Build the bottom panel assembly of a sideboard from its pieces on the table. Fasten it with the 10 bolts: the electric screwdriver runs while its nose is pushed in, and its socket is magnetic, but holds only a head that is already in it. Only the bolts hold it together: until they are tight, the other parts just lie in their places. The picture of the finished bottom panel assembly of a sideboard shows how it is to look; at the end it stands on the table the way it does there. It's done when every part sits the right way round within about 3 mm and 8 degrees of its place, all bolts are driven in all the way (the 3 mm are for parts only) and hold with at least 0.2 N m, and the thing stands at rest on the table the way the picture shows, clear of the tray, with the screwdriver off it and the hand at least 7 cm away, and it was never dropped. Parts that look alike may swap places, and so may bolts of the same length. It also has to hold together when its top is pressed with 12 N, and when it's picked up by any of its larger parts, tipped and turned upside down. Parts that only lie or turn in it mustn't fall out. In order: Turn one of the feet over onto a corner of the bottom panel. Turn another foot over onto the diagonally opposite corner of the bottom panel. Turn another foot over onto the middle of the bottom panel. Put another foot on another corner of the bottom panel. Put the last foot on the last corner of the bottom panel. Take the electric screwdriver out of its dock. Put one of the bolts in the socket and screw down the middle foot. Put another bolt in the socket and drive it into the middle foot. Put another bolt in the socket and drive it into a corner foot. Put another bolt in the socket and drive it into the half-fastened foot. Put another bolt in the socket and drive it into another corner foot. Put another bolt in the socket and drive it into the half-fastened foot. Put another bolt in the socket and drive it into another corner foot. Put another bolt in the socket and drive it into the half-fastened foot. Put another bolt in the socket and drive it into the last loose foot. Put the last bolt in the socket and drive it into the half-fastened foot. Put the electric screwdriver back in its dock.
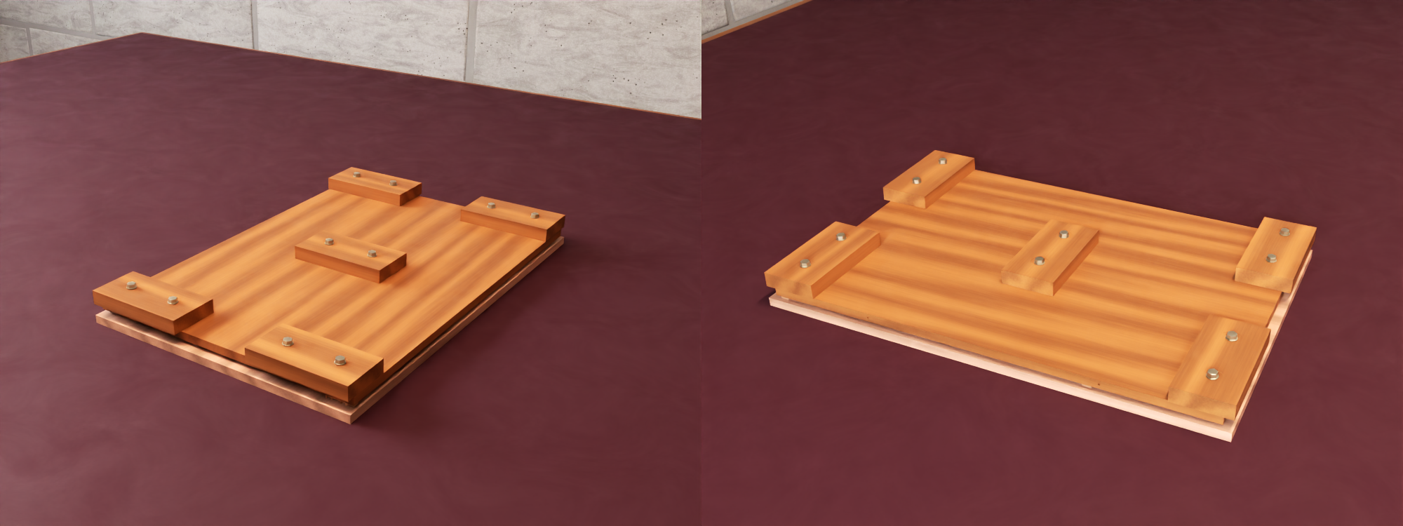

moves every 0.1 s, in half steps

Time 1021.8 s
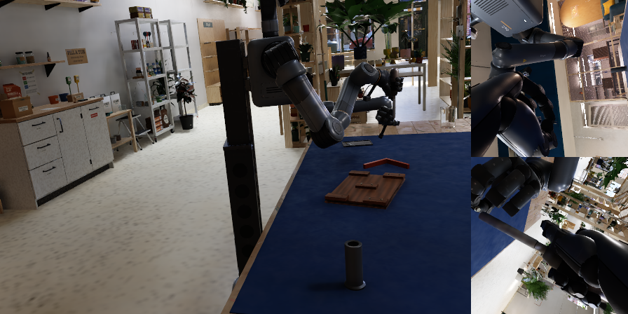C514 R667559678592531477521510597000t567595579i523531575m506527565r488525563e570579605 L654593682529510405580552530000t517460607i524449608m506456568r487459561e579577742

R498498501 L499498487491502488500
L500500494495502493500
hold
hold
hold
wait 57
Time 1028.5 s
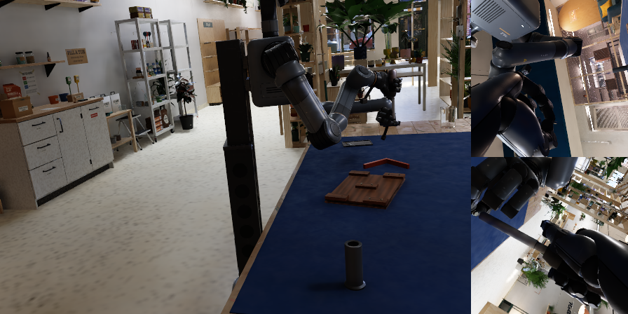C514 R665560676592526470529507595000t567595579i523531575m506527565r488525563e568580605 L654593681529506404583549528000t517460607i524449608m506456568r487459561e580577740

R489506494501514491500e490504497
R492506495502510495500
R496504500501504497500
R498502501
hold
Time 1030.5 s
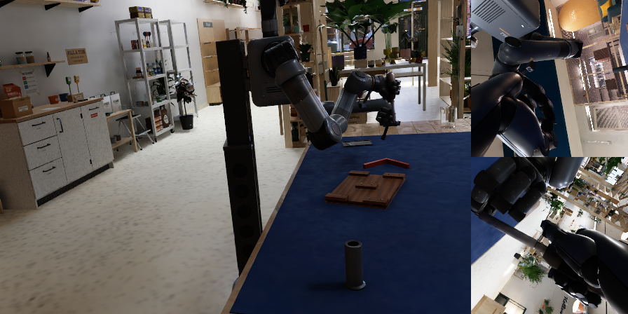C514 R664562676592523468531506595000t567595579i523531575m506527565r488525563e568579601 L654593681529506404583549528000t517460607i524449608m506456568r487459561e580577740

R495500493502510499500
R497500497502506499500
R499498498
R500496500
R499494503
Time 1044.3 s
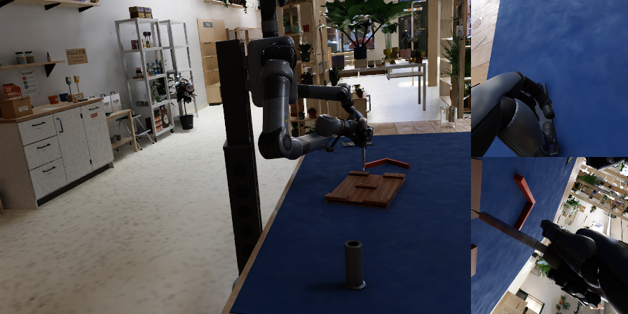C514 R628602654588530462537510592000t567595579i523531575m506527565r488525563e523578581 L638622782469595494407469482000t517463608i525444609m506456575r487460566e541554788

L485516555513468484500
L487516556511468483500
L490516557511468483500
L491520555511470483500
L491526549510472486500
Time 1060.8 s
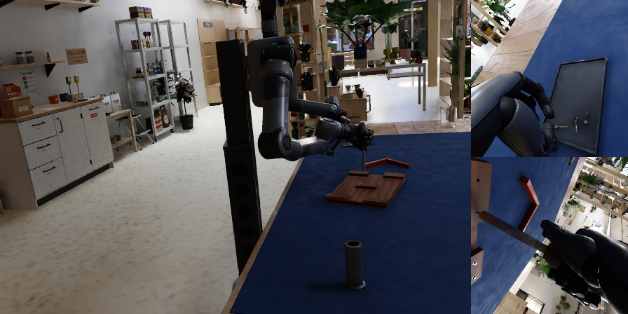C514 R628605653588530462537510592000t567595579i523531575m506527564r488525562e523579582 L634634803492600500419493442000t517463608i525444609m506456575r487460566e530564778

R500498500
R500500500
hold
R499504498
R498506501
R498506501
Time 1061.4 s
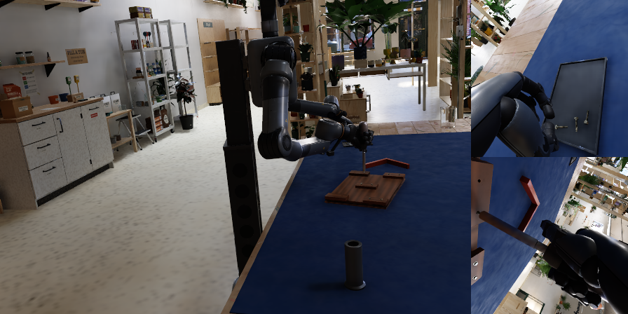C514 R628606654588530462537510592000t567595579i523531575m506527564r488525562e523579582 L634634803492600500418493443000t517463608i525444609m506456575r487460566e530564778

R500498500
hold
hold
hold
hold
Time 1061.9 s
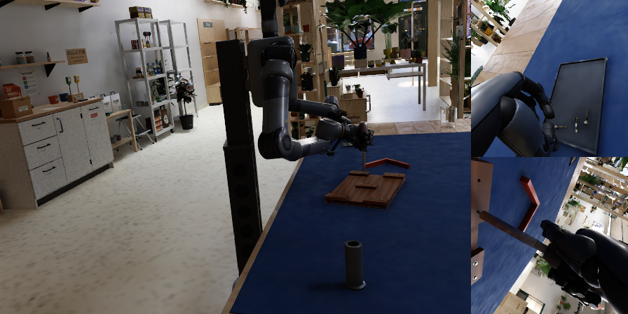C514 R628605653588530462537510592000t567595579i523531575m506527564r488525562e523579582 L634634803492600500419493442000t517463608i525444609m506456575r487460566e530564778

hold
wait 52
R498502501
R498508501
R498510501
R499512498
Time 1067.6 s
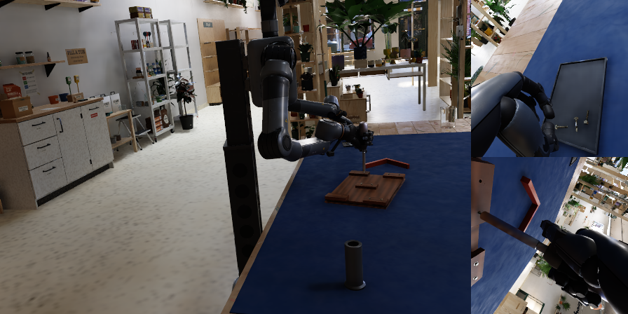C514 R628606654588530462537510592000t567595579i523531574m506527564r488525562e523579582 L634634803492600500418493443000t517463608i525444609m506456575r487460566e530564778

hold
R498506501
hold
hold
Ri500500493
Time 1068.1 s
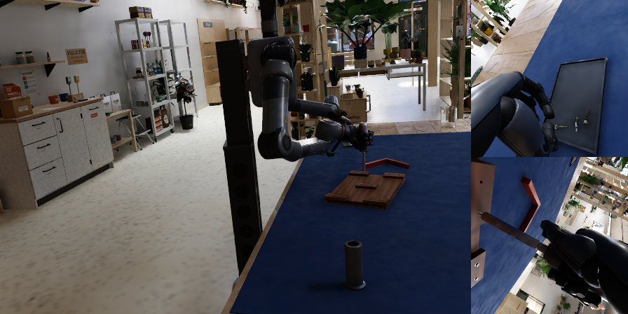C514 R628606653587530462537510593000t567595579i523531574m506527564r488525562e523579582 L634634803492600500418493443000t517463608i525444609m506456575r487460566e530564778

hold
Re483504513
hold
R497508499
hold
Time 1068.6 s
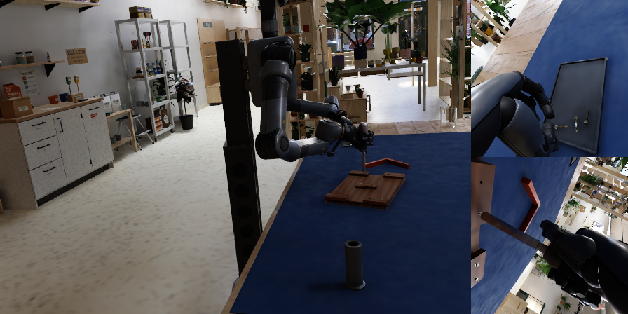C514 R628606653587530462537510593000t567595579i523531574m506527564r488525562e521579583 L634634803492600500419493442000t517463608i525444609m506456575r487460566e530564778

L500502500
L500506500
R498508501 L500510500
L502510499
L502510499500502500500
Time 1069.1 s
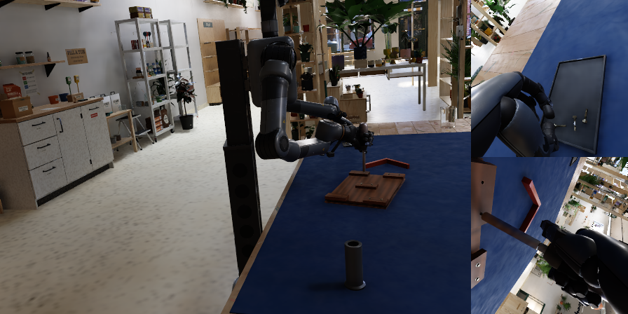C514 R628607653587530462537510593000t567595579i523531574m506527564r488525562e521579584 L634636803492600500418493443000t517463608i525444609m506456575r487460566e530565778

L501510497
L499512498
R498508501 L499512498
L499510498
L500510500
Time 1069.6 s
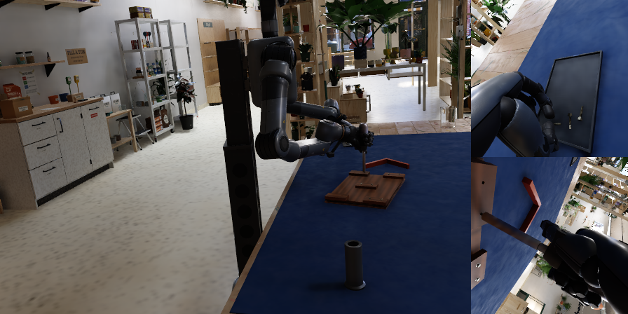C514 R628607653587530462537510593000t567595579i523531574m506527564r488525562e521579584 L634638802492600500418493443000t517463608i525444609m506456575r487460566e530566777

L500512500500502500500
L501510497
R498508501 L501508497
L500506500
L500508500
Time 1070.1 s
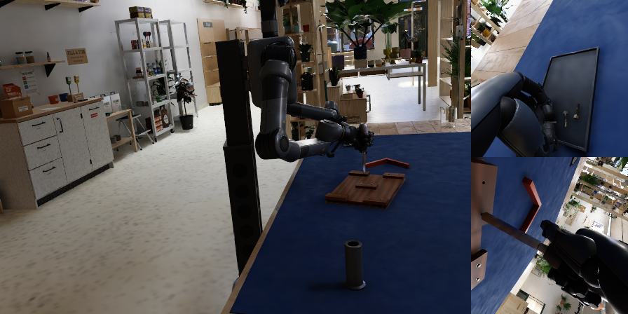C514 R628607653587530462537510593000t567595579i523531574m506527564r488525562e521579584 L634641802492600500417493444000t517463608i525444609m506456575r487460566e531566776

L501508497
L500506500
L500500500
hold
Li500499500
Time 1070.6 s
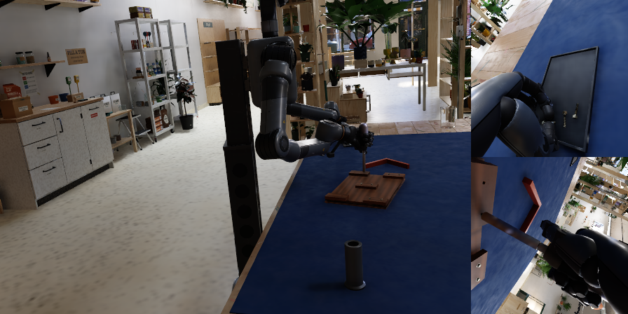C514 R628607653587530462537510593000t567595579i523531574m506527564r488525562e521579584 L634641802492600500417493444000t517463608i525445609m506456575r487460566e531567776

hold
hold
hold
Li500499501
R498508501
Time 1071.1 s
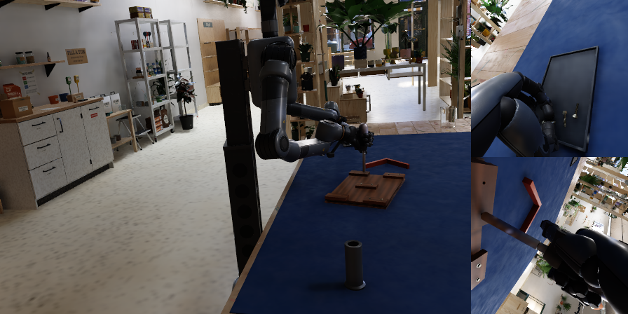C514 R628607653587530462537510593000t567595579i523531574m506527564r488525562e521579584 L634641802492600500417493444000t517463608i525444609m506456575r487460566e531567776

hold
Lt500497500i500502500
R498508501 L499502498t500495500i499505500
hold
Lt500500499i500501499
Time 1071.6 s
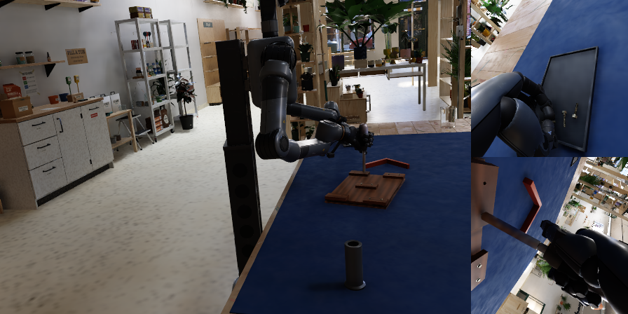C514 R628607653587530462537510593000t567595579i523531574m506527564r488525562e521579584 L634641802492600500417493444000t517460608i524447609m506456575r487460566e531567776

L500502500t501497498i500503498m500500499r500500499
R498508501 Lt501495497i499505497m500500497r500500497
Lt501494497
Lm500500497r500500497
Lt501498499i500503498m500500497r500500497
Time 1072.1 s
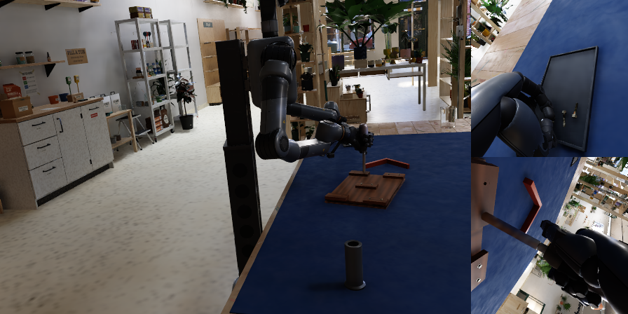C514 R628608653587530462537510593000t567595579i523531574m506527564r488525562e521579584 L634641802492600500417493444000t517459607i524448609m506456572r487460563e531567776

R498508501 Lm500500497
Lm500500497r500499498
Lm500500497r500499498e500516483
Lr500499499
Lm500500499
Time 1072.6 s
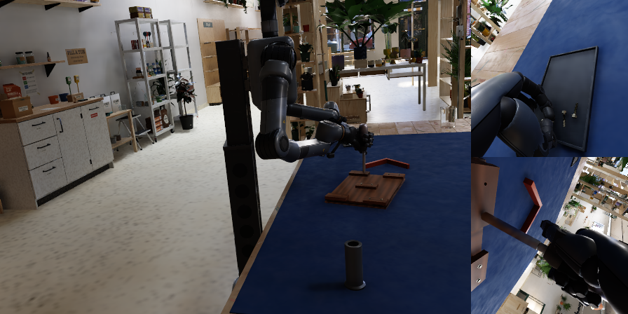C514 R628608653587530462537510593000t567595579i523531574m506527564r488525562e521579584 L634641802492600499417493444000t517459607i524448609m506456567r487459560e531569774

R498508501
hold
hold
Lm500500501
hold
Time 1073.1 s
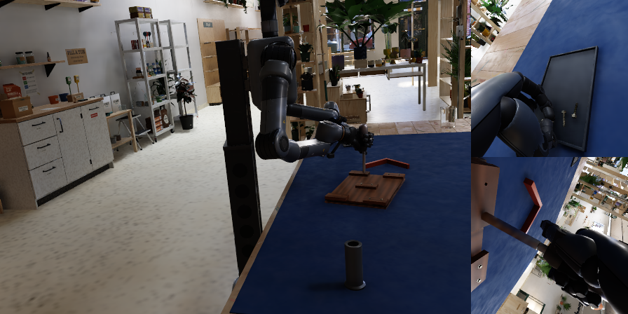C514 R628608653588530462537510593000t567595579i523531574m506527564r488525562e521579584 L634641802492600500417493444000t517459607i524448608m506456567r487458560e531569774

R498508501
hold
hold
hold
R497508499r500503493
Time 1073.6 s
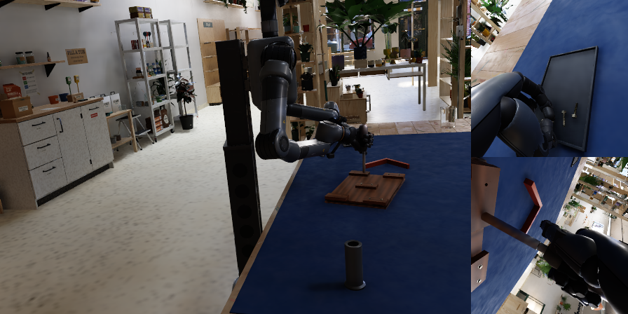C514 R628608654588530463536510593000t568595579i523531575m506528564r488525563e521579584 L634641802492600500417493444000t517459607i524448608m506456568r487458560e531569774

R499508498
hold
hold
R498508501
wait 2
Lt502498500
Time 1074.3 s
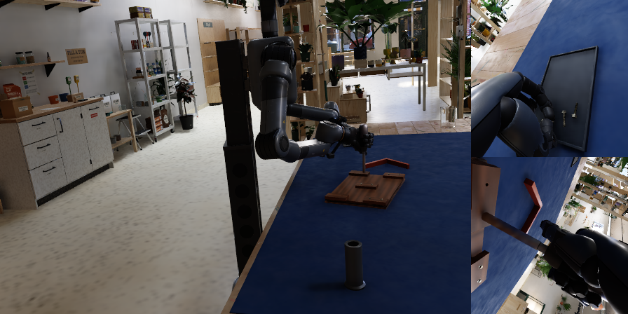C514 R628608653588530462536510593000t567595579i523531574m506527564r488525562e521579584 L634641802492600500417493444000t517459607i524448609m506456568r487458560e531569774

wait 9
Lt501498500
hold
L501500502
R500506500 L501496502i500504497
R498504501 L501488502
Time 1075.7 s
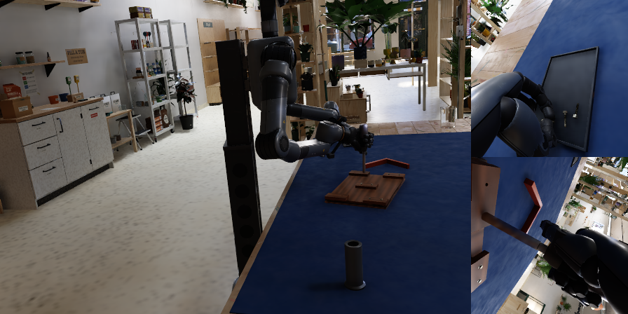C514 R628608653587530462536510593000t567595579i523531574m506527564r488525562e521579584 L634641802492600500417493444000t517459607i524448609m506456568r487458560e531569774

R499500503498500501500 L502482499
R500500506494500502500 L501476497
R503500514488502502500 L500472496
R506500521481502505500 L499478498
R506502528475500507500 L500486500
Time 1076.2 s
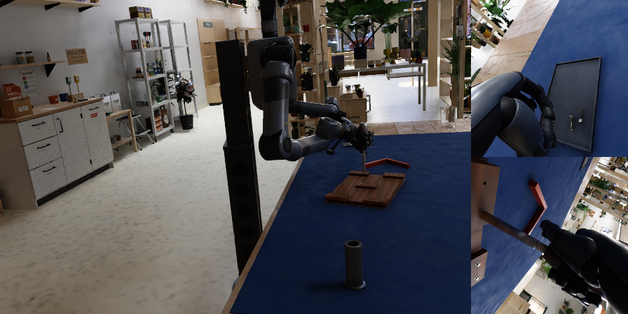C514 R629607657587529459536521591000t567595579i523531574m506527564r488525562e524581587 L634635801492600500417493444000t517459607i524448609m506456568r487458560e529567776

R508504531473500508500 L501494502
R508506531474500510500
R507506529474500510500 Lt501499500
R506508528473500508500
R506508521479502506500
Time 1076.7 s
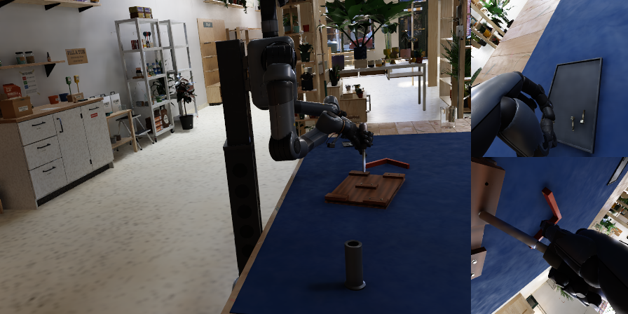C514 R631608664585523453533546582000t568595579i523531574m506527564r488525562e532585596 L634634802492600500417493444000t517459607i524448609m506456568r487458560e529567776

R506506515485502506500
R503500507
R501494502
R500490500
R500488500
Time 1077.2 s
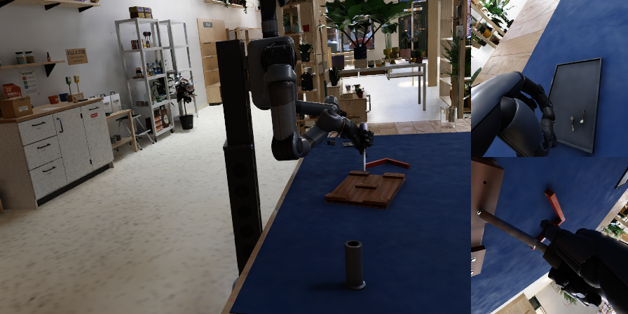C514 R632608665584523451533551580000t568595579i523531574m506527564r488525562e535586600 L634634802492600500417493444000t517459607i524448609m506456568r487458560e529567776

R500490500500500500500
R500492500
hold
R500498500
hold
L500500500
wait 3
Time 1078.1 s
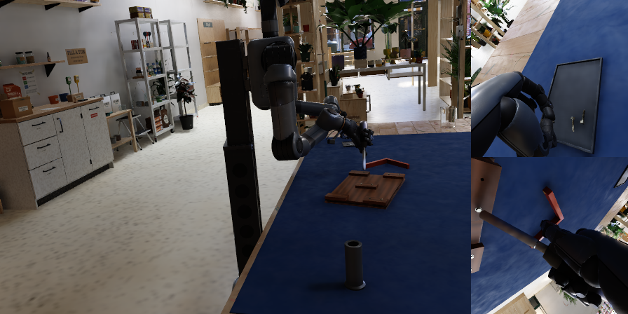C514 R632607666584522451533551580000t568595579i523531574m506527564r488525562e535586600 L634634802492600500417493444000t517459607i524448609m506456568r487458560e529567776

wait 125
R500494500 L499498496
R500488500 L499498492498504501500
R503474503503498501500 L500494483497512503500
R505456509506496500500 L501490474494520507500
R510438515511492500500 L501486463493526509500
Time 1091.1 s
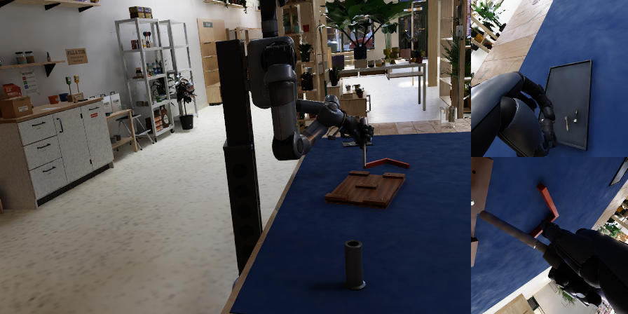C514 R632601666585523453532549581000t568595579i523531574m506527564r488525562e535586600 L634633798489599498413490451000t517459607i524448609m506456568r487458560e529565778

R514424520515486501500 L501482457491530510500
R520412524519482499500 L499482451489534511500
R523406527523480498500 L499484447489534511500
R524404529527478498500 L501484446491534510500
R522406530527476498500 L501482446489534511500
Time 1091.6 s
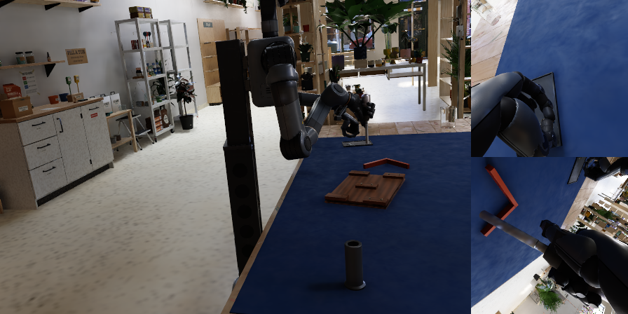C514 R638579674592529472518533593000t568595579i523531574m506527564r488525562e543586600 L634629785479598495404478481000t517459607i524448609m506456568r487458560e532558784

R520410529526476496500 L500482449489534511500
R521418526525478497500 L500482451490534508500
R519436523521482498500 L500482451490534506500
R515456518515486501500 L500482451488534502500
R509480512511490500500 L499484453487534501500
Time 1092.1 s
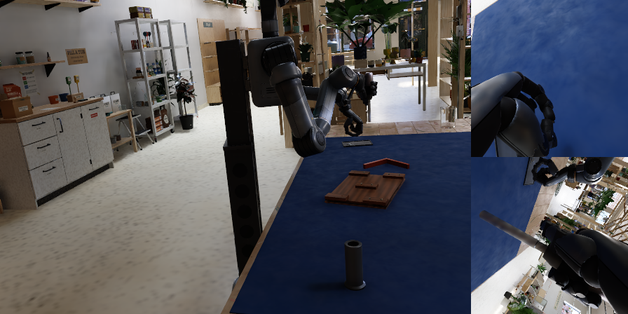C514 R643560682595531495501513599000t568595579i523531574m506527564r488525562e554584600 L634624771471596494405472514000t517459607i524448609m506456568r487458560e537553788

R504502505506494500500 L497486454488534496500
R499514503 L497484454487534494500
R498514501 L496482455486534492500
R498512501 L496482456486532490500
L499486458486532490500
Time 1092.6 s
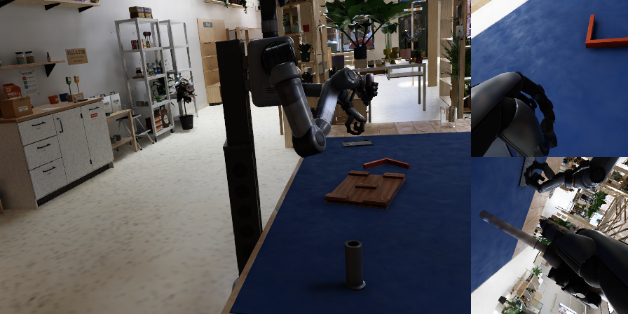C514 R644562683595530499498511599000t568595579i523531574m506527564r488525562e553584599 L633620759475596492413481546000t517459607i524448609m506456568r487458560e538552789

L498486456486534490500
L498486456486534490500
L496486455486532490500
L495486453486532490500
L496486455487532488500
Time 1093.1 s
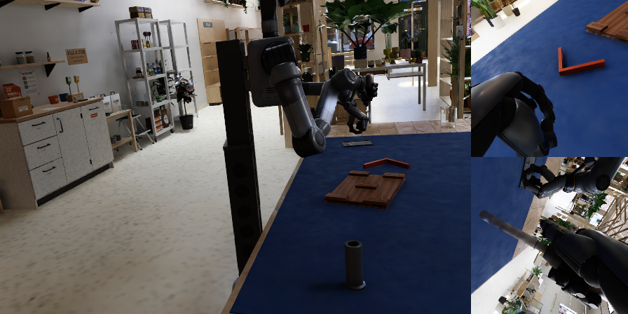C514 R644562683595530499498511599000t568595579i523531574m506527564r488525562e553584598 L633616746481597486431496572000t517459607i524448609m506456568r487458560e541554788

L494486457486530486500
L497486458485528484500
L498486460485526482500
L496484461484524480500
L496484461484524476500
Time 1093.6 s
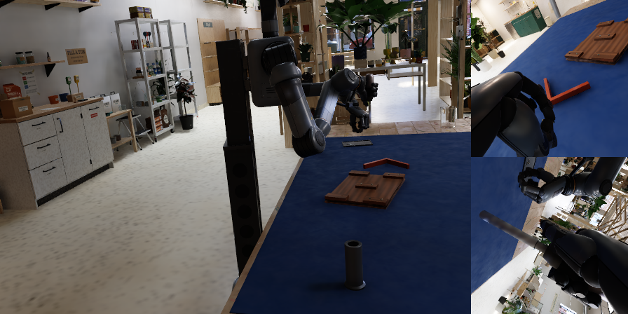C514 R644562683595530499498511599000t568595579i523531574m506527564r488525562e553584598 L632612735492597477453516587000t517459607i524448609m506456568r487458560e542557786

L496486463484524476500
L496486463483522477500
L497486465483522477500
L496488463484522476500
L498490462484522476500
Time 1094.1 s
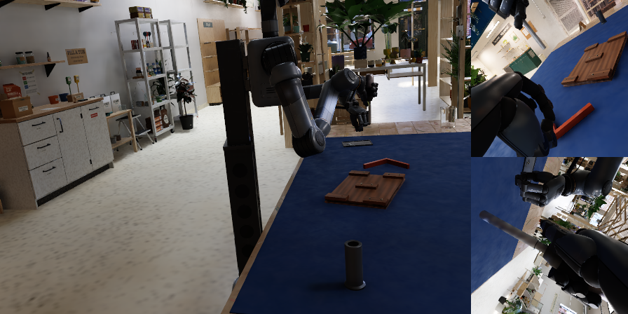C514 R644562683595530499498511599000t568595579i523531574m506527564r488525562e553584598 L632608725508593464478537590000t517459607i524448609m506456568r487458560e541563781

L497488465483524477500
L495488465483524477500
L495488464482522475500
L495488464484518474500
L495490464484516474500
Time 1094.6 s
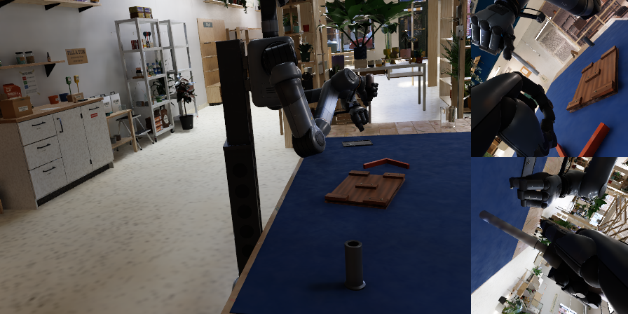C514 R644562683595530499498511599000t568595579i523531574m506527564r488525562e553584599 L631605714520583447507553585000t517459607i524448609m506456568r487458560e542569776

L496492461481514473500
L496492463480512471500
L495492465480510471500e493518477
L493494464480508471500
L495494464480506471500
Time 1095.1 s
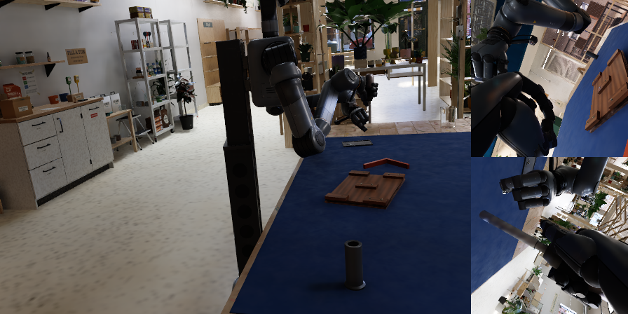C514 R644562683595530499498511599000t568595579i523531574m506527564r488525562e553584599 L631603704534565431531561573000t517459607i524448609m506456568r487458560e541574769

L497490465480506469500
L497490465480506469500
L497490465480506469500
L497490465480508469500
L499492464482508469500
